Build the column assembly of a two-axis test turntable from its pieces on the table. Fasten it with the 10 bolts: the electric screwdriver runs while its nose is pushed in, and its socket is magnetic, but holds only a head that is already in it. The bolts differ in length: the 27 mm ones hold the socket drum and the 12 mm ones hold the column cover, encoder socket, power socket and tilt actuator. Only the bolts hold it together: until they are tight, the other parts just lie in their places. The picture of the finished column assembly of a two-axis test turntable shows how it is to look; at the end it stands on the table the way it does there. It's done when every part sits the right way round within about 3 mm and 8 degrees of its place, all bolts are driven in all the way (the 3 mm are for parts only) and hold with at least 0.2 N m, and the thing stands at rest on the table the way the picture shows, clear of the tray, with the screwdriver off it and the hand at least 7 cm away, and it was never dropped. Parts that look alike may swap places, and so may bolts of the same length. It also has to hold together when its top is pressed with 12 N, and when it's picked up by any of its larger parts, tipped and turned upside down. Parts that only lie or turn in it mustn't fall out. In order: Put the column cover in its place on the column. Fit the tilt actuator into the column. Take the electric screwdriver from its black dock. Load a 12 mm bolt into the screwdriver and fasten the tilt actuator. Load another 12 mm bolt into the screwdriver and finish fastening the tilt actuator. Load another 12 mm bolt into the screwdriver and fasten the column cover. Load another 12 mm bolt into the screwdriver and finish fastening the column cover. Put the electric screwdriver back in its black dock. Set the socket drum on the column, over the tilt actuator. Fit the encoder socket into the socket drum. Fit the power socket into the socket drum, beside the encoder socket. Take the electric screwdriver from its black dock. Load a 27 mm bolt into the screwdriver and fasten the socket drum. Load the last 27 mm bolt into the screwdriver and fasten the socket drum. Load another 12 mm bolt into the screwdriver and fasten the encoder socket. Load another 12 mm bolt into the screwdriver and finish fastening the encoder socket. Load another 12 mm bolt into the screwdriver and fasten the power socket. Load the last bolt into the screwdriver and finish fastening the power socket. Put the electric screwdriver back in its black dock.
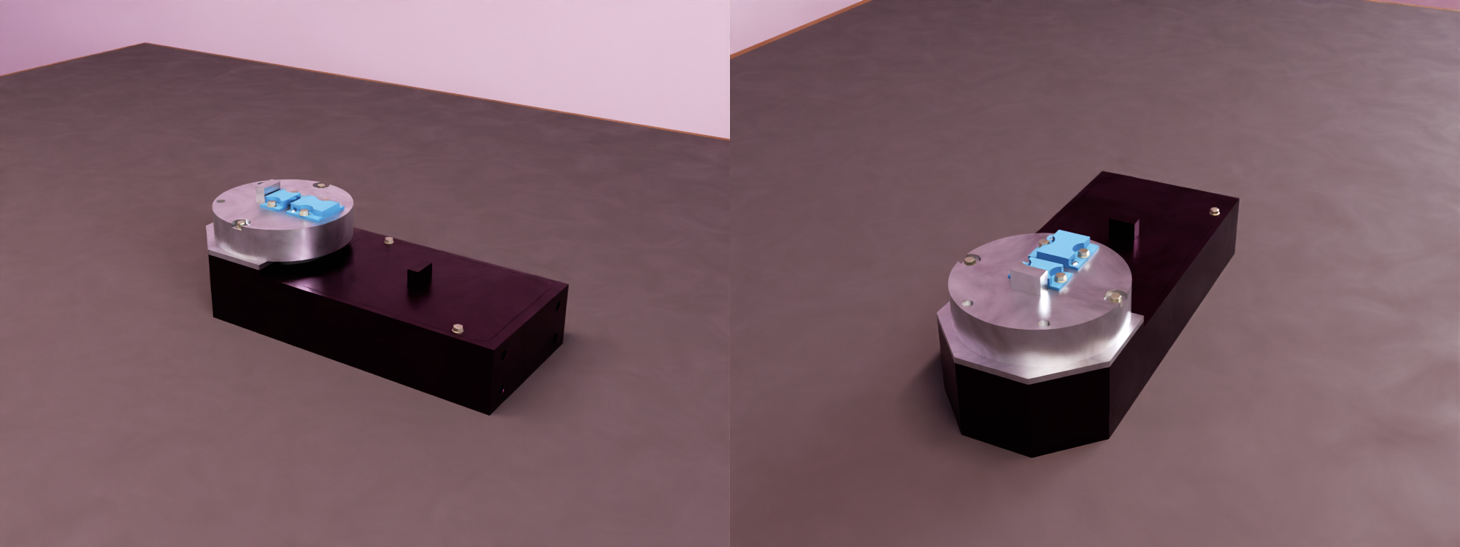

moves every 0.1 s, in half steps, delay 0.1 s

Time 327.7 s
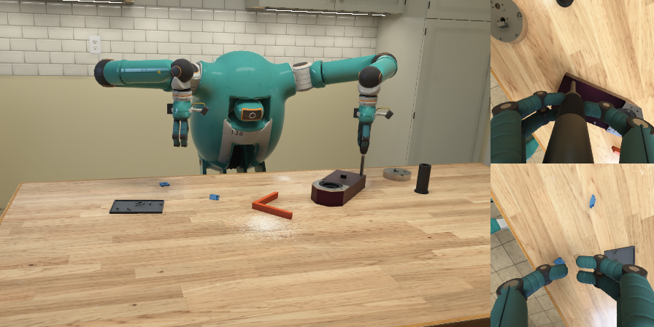C516 R457591617501600501494501400010t500486630i512513631m488513631e392541653 L606593637502600503480504402019t500520628i512483629m488485629e636529703

L502508500
hold
hold
L500508500i500512495
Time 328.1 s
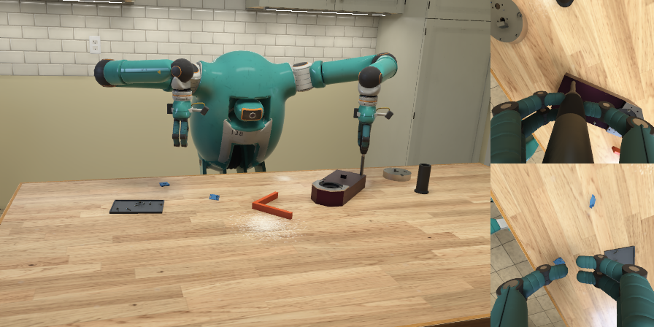C516 R457591617501600501494501400010t500486630i512513631m488513631e392541654 L607593637502600503480504402019t500520628i512483629m488485629e636529703

hold
hold
L502510502
hold
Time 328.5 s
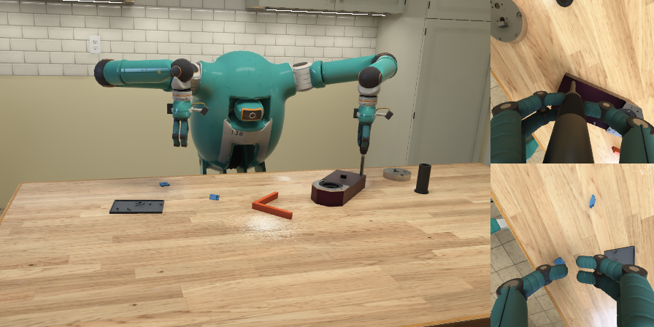C516 R457591617501600501494501400010t500486630i512513631m488513631e392541654 L606593637502600503480504402019t500520628i512483629m488485629e636529703

L502508500
hold
hold
hold
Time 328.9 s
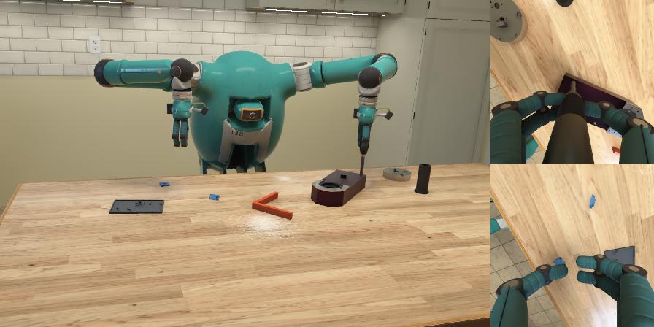C516 R457591617501600501494501400010t500486630i512513631m488513631e392541654 L606593637502600503480504402019t500520628i512483629m488485629e636530703

L502510500
hold
hold
hold
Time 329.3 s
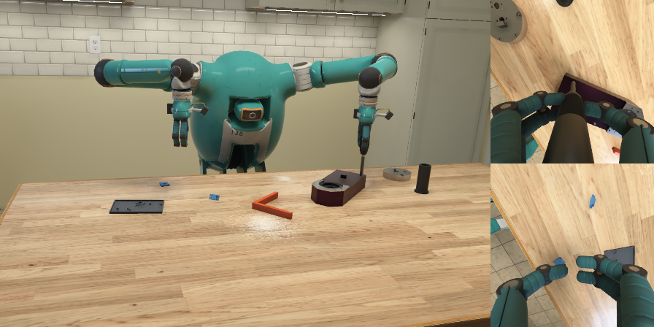C516 R457591617501600501494501400010t500486630i512513631m488513631e392541654 L606593637502600503480504402019t500520628i512483629m488485629e636530703

hold
hold
hold
hold
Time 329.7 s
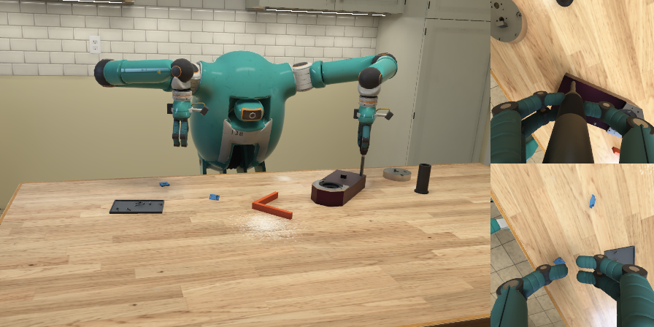C516 R457591617501600501494501400010t500486630i512513631m488513631e392541654 L607593637502600503480504402019t500520628i512483629m488485629e636530703

hold
hold
L500510500
hold
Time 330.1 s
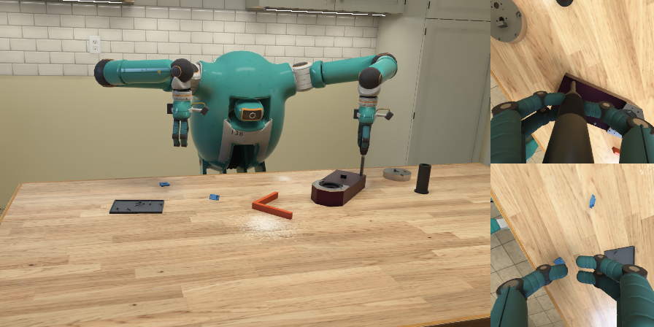C516 R457591617501600501494501400010t500486630i512513631m488513631e392541654 L607594637502600503480504402019t500520628i512483629m488485629e636530703

hold
hold
hold
L502508502
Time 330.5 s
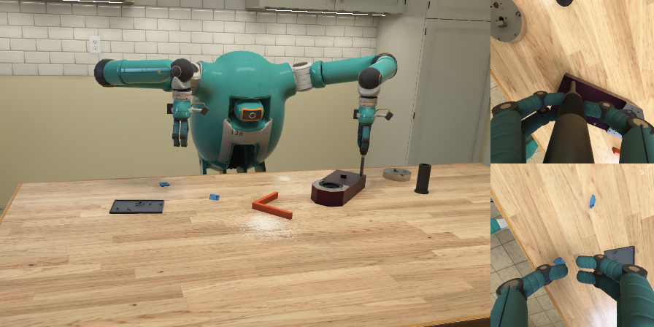C516 R457591617501600501494501400010t500486630i512513631m488513631e392541654 L606594637502600503480504402019t500520628i512483629m488485629e636530703

hold
hold
L502510500
hold
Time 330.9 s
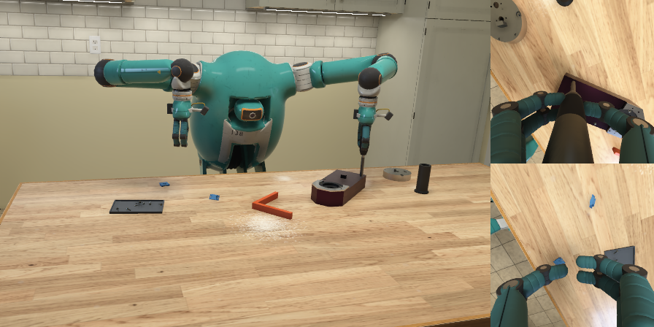C516 R457591617501600501494501400010t500486630i512513631m488513631e392541654 L606594637502600503480504402019t500520628i512483629m488485629e636530703

hold
hold
hold
hold
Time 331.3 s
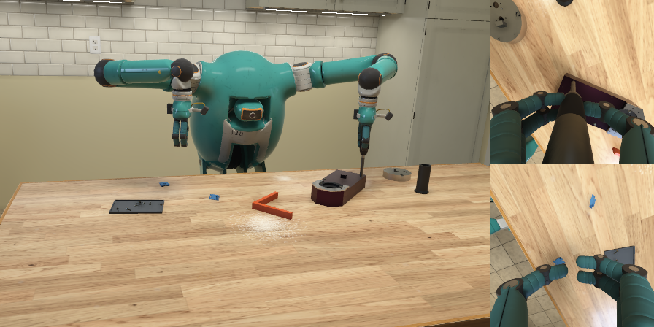C516 R457591617501600501494501400010t500486630i512513631m488513631e392541654 L607594637502600503480504402019t500520628i512483629m488485629e636530703

hold
hold
hold
hold
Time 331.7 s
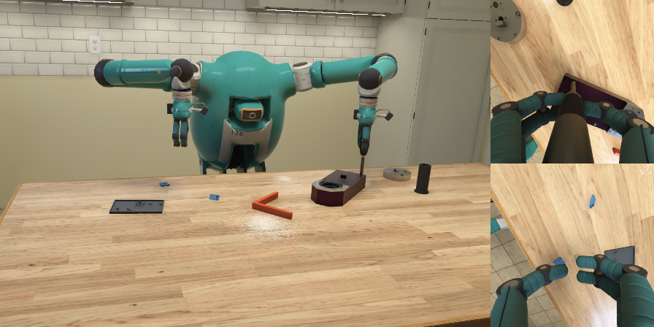C516 R457591617501600501494501400010t500486630i512513631m488513631e392541654 L607594637502600503480504402019t500520628i512483629m488485629e636530703

L500508500
hold
hold
hold
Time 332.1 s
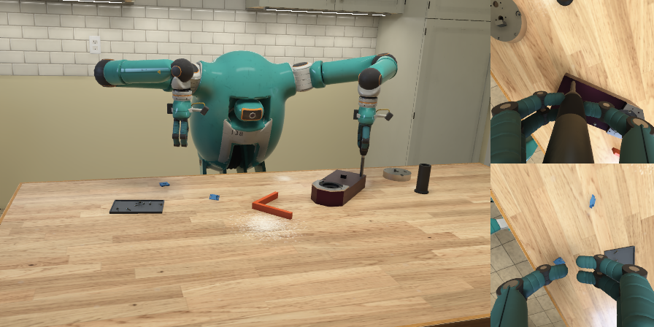C516 R457591617501600501494501400010t500486630i512513631m488513631e392541654 L606594637502600503480504402019t500520628i512483629m488485629e636530703

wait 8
L502504500
L502498500
L500486500
L500476502
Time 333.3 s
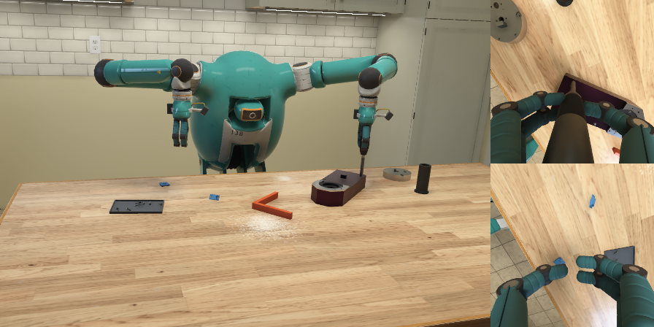C516 R457591617501600501494501400010t500486630i512513631m488513631e392541654 L607593637502600503480504402019t500520628i512483629m488485629e636530703

L500460502m500510495
L500446502
L500438500
L500438498
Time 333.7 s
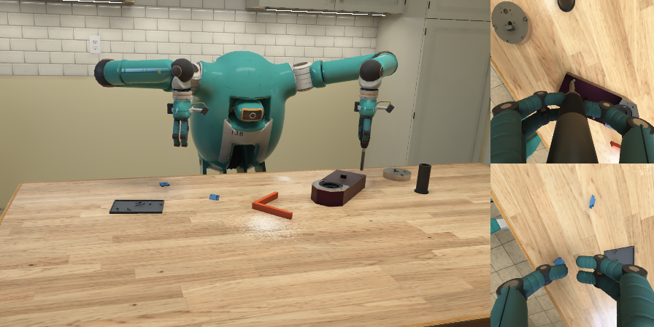C516 R457591617501600501494501400010t500486630i512513631m488513631e392541654 L607586638502600503480504402019t500521629i512483630m488485630e636527704

L500450498
L498464500
L500482500
hold
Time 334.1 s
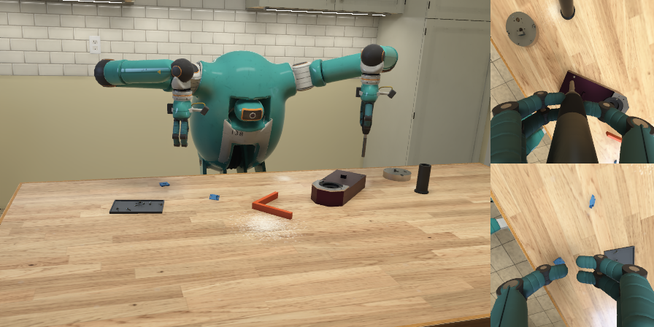C516 R457591617501600501494501400010t500486630i512513631m488513631e392541654 L607575637502600503480504402019t500521629i512483630m488485630e635524704

L500500500
hold
hold
B500503500
B500508500
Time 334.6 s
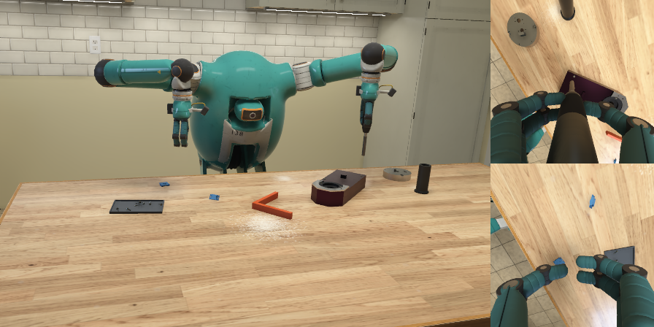C516 R458591617501600501494501400010t500486630i512513631m488513631e392541654 L607574637502600504480504402019t500521629i512483630m488485630e635524704

B500514500
B500520500
B500525500
B500530500
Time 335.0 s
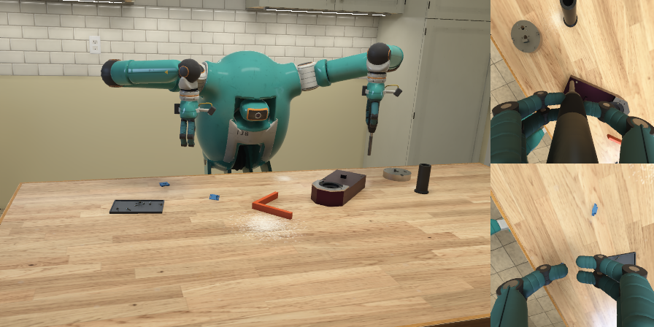C516 R464591619501600501494501400010t500486630i512513631m488513631e398541655 L613574639503600504480504402019t500521629i512483630m488485630e640524705

B500532500
B500533500
B500534500
B500534500
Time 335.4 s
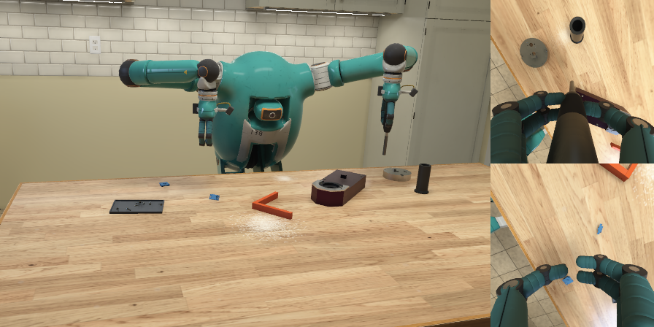C516 R478591623501600501494501400010t500486630i512513631m488513631e411541658 L627575643502600504480504402019t500521629i512483630m488485630e654524708

B500532500
B500529500
B500526500
B500521500
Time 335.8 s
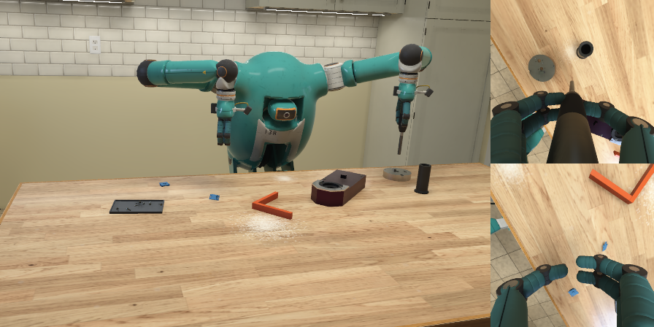C516 R492591626500600501494501400010t500486630i512513631m488513631e425541662 L641575646502600504480504402019t500521629i512483630m488485630e668524712

B500516500
B500510500
hold
hold
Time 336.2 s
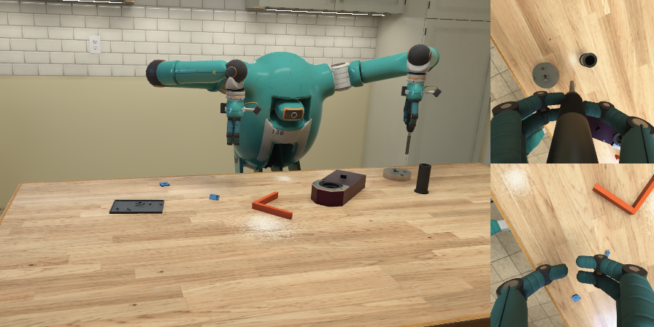C516 R498591628500600501494501400010t500486630i512513631m488513631e433541664 L647575648502600504480504402019t500521629i512483630m488485630e675524714

hold
hold
hold
hold
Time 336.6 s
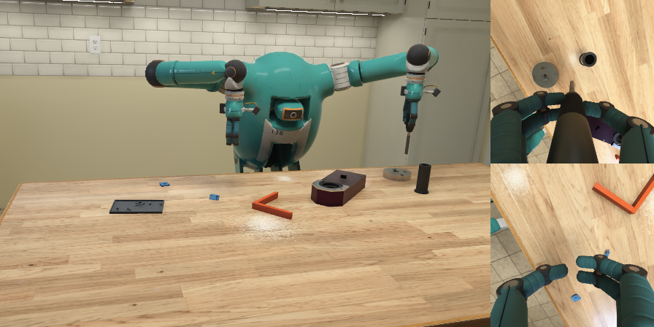C516 R498591628501600501494501400010t500486630i512513631m488513631e432541664 L647575648502600504480504402019t500521629i512483630m488485630e675524714

hold
hold
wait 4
L505496495
L513490486
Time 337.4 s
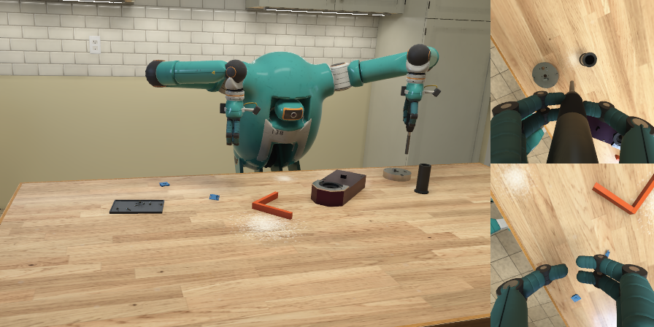C516 R498591628501600501494501400010t500486630i512513631m488513631e433541664 L647575647502600504480504402019t500521629i512483630m488485630e675524714

L526484473
L544478458500500502500
L549480451
L542490458
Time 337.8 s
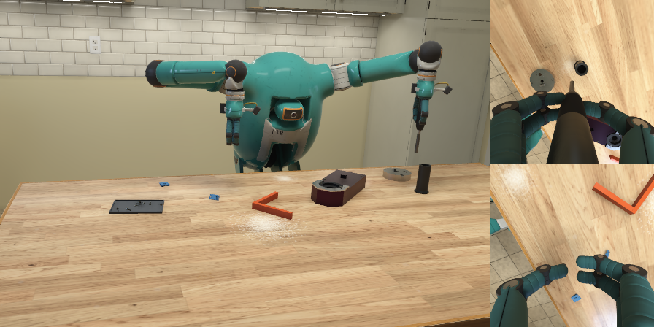C516 R498591628501600501494501400010t500486630i512513631m488513631e433541664 L654571640501600504480504402019t500521629i512483630m488485630e673524710

L527506471498500500500
L513522488
L505534497
L500542500
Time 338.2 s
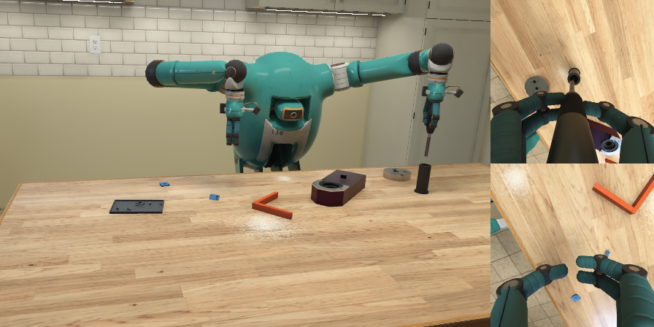C516 R498591628501600501494501400010t500486630i512513631m488513631e433541664 L659574635501600503480503402019t500521629i512483630m488485630e671526706

L500550500
L500560500m500509495
L500566500
L500566502
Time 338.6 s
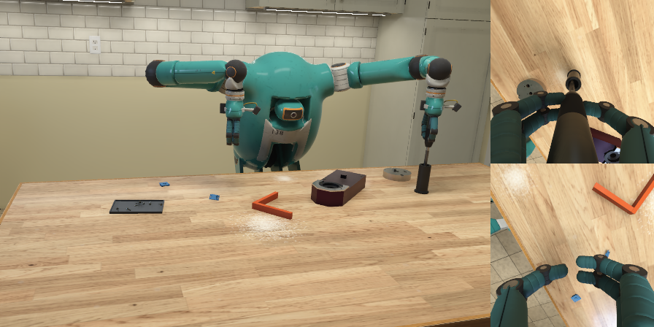C516 R498591628501600501494501400010t500486630i512513631m488513631e433541664 L659586635501600503480503402019t500521629i512483630m488485630e672530707

L500556502e504514501
L500540500
L500522500
hold
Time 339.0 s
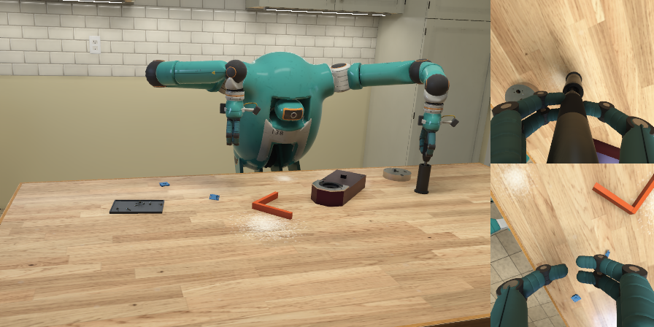C516 R498591628501600501494501400010t500486630i512513631m488513631e433541664 L659597635501600503480503402019t500521629i512483630m488485630e673534707

L500500500
hold
hold
hold
hold
hold
hold
hold
hold
hold
hold
Lt500486492
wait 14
L500502500498500502500
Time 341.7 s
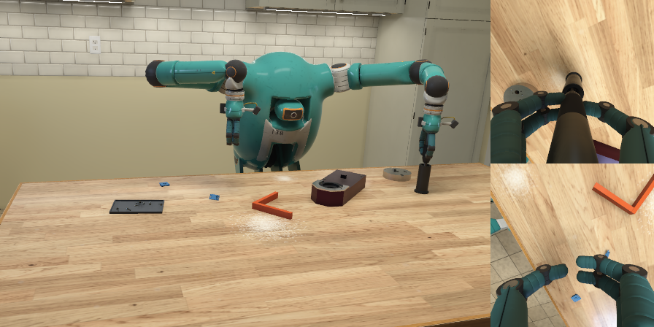C516 R498591628501600501494501400010t500486630i512513631m488513631e433541664 L659598635501600503480503402019t500521629i512483630m488485630e673534707

L498506500493500503500
L498508502494500501500
L500508500496500499500
L500510500
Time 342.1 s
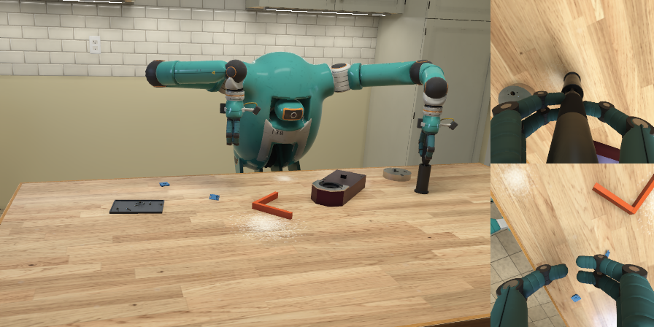C516 R498591628501600501494501400010t500486630i512513631m488513631e433541664 L659600635501600499480500402019t500521629i512483630m488485630e674535708

L500512500
L498512500
L498510500
L500506500
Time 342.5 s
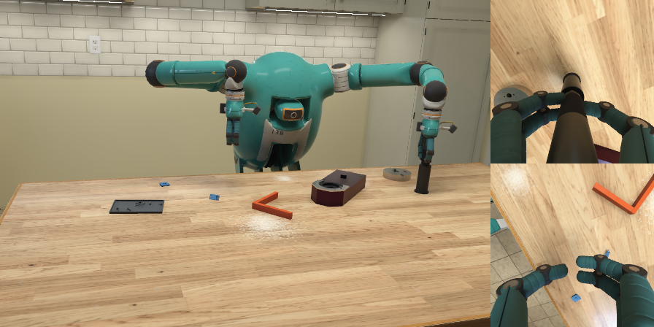C516 R498591628501600501494501400010t500486630i512513631m488513631e433541664 L659603635501600499480499402019t500521629i512483630m488485630e675536708

hold
Lm500509496
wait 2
L500504500t500492496i500507497m500505498
Lt500499500i500501500m500501500
Lt500501500i500499500m500499500
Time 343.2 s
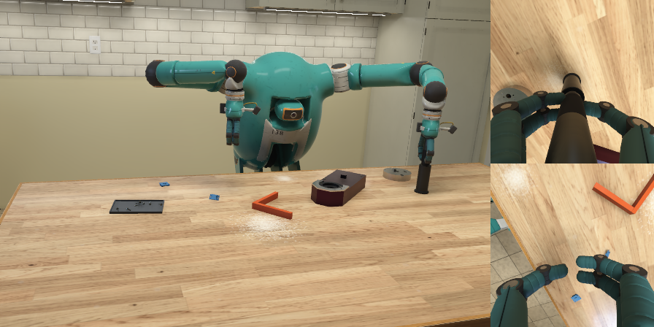C516 R498591628501600501494501400010t500486630i512513631m488513631e433541664 L659603635501600499480499402019t500521629i512483630m488485630e675536708

Lt500502499i500497500m500497500
L500504500t500503500i500496501m500496501
Lt500507500i500491501m500489501
Lt500513504i500481505m500480505
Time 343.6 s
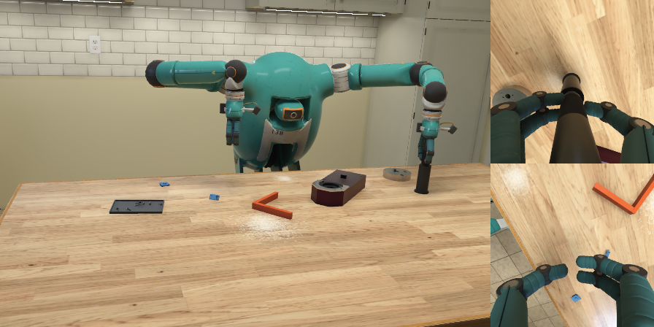C516 R498591628501600501494501400010t500486630i512513631m488513631e433541664 L659603635501600499480499402023t500523628i512482629m488484629e675536708

Lt500510503i500478505m500476505
Li500477505m500474505
Li500488503m500484503
Li500501500m500500501
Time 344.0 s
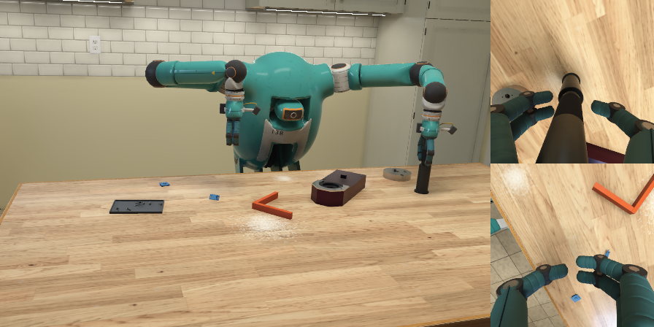C516 R498591628501600501494501400010t500486630i512513631m488513631e433541664 L659603635501600499480499402054t500534632i512463633m488464633e675536708

Li500506500m500506500
Li500506499m500507499
Lm500504499
hold
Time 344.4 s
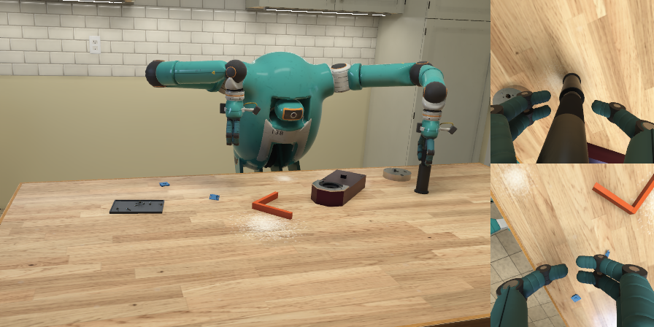C516 R498591628501600501494501400010t500486630i512513631m488513631e433541664 L659603635501600499480499402054t500535632i512464634m488464634e675536708

hold
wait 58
L500496500
L500486500
L500470500
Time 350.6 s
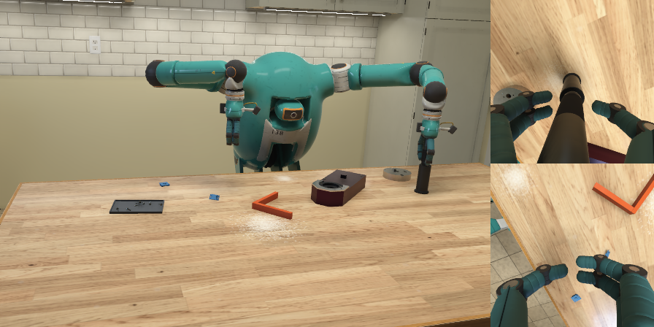C516 R498591628501600501494501400010t500486630i512513631m488513631e433541664 L659602635501600499480500402052t500535632i512465633m488466633e675536708

L500452500
L500434500
L500418498
L499414504
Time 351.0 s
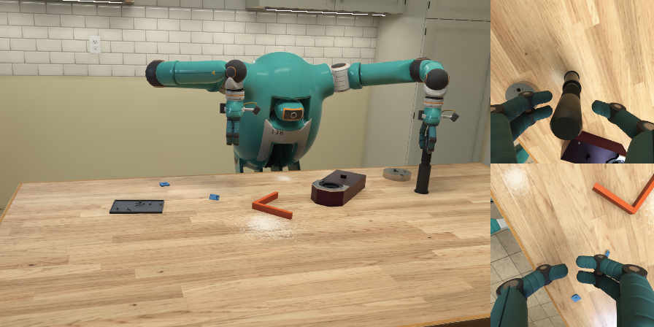C516 R498591628501600501494501400010t500486630i512513631m488513631e433541664 L659590635501600499480499402052t500535632i512466633m488466633e674533709

L497420514t500500501i500499502m500499502
L494438536t500503505i500496506m500496506
L491462560m500497505e518476549
L490486578i500498503m500498503
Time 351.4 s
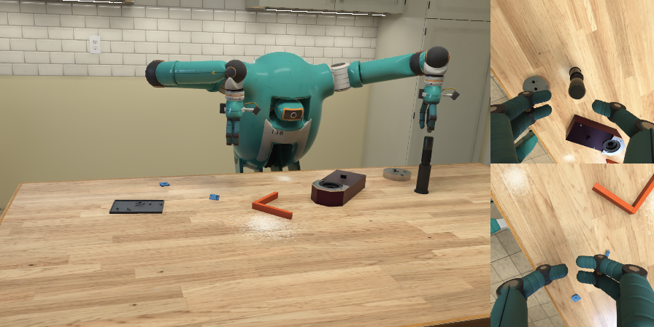C516 R498591628501600501494501400010t500486630i512513631m488513631e433541664 L658575641501600499480499402057t500537635i512463637m488463637e675527712

L488504585502500502500
L489526581
L491550570
L492568556t500501500
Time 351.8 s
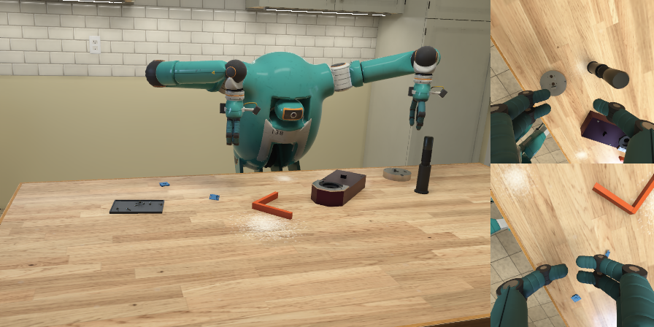C516 R498591628501600501494501400010t500486630i512513631m488513631e433541664 L656578658500600499480499402059t500538637i512462638m488462638e680525727

L494582548502500500500t500501501
L493586543
L493586541
L496582536
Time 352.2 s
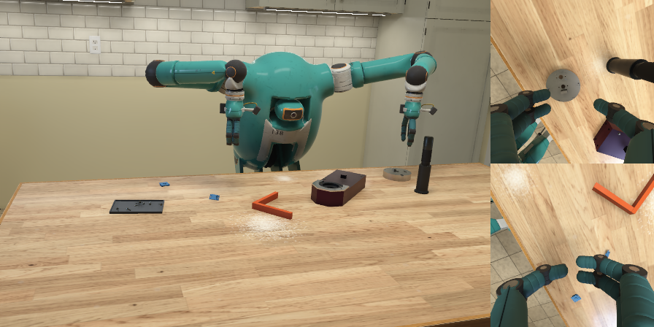C516 R498591628501600501494501400010t500486630i512513631m488513631e432541664 L654596669500600500480500402060t500539638i512462638m488462638e683528737

L497572526
L497554516
L498534508
L500516502
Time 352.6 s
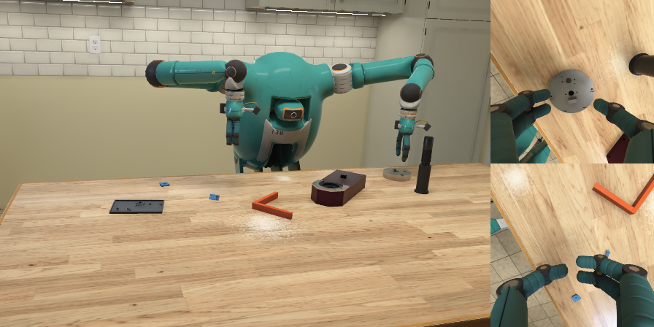C516 R498591628501600501494501400010t500486630i512513631m488513631e433541664 L654610674500600500480500402060t500539638i512462638m488462638e684531739

L500506500
hold
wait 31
Li500500501m500500501
L498508502500494500500t500509508i500495507m500495507e498494498
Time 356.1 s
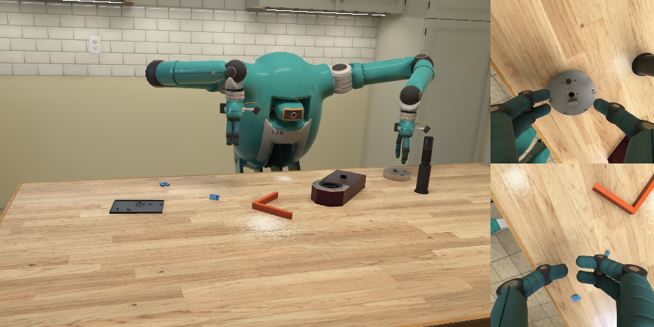C516 R498591628501600501494501400010t500486630i512513631m488513631e433541664 L654611674500600500480500402060t500539638i512462638m488462638e684531739

L493518505500484500500t500516507i500487507m500487507
L489526506500478500500t500521506i500478506m500478506
L487534505502478500500t500521502i500478503m500478503
L489536504500484500500
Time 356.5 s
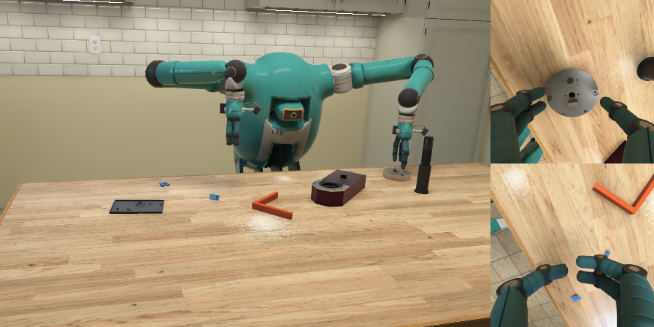C516 R498591628501600501494501400010t500486630i512513631m488513631e433541664 L652615675500600500490500401088t500554645i512449646m488449646e684531738

L496530501500492500500i500489500m500489500
L498524500t500505500
L500522500
L500520500
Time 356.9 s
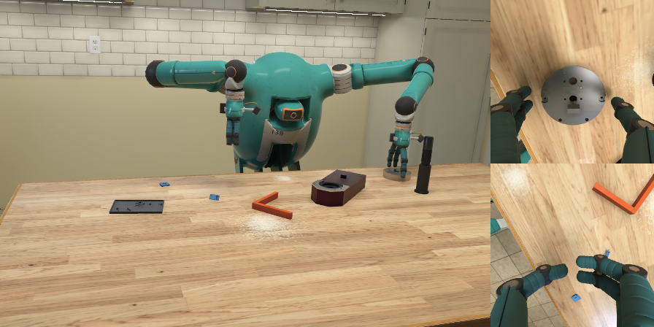C516 R498591628501600501494501400010t500486630i512513631m488513631e433541664 L651621675500600500498500400121t500569646i512430647m488431647e684534735

L500514500
L500508500
hold
hold
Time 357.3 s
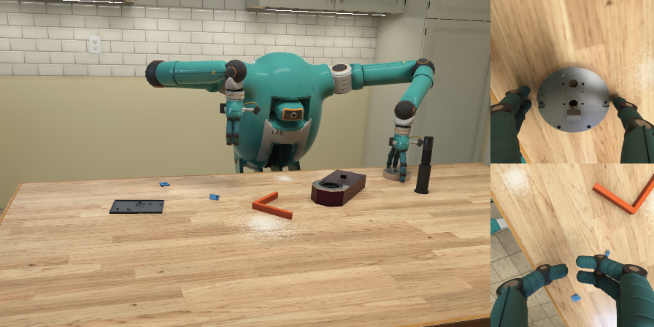C516 R498591628501600501494501400010t500486630i512513631m488513631e433541664 L651625675500600500498500400125t500572646i512429647m488430647e684535734

Lt500495500i500505500m500505500
Lt500488500i500512500m500512500
Lt500489500m500511500
Lt500491499i500511499m500511499
Lt500495500i500511500m500511500
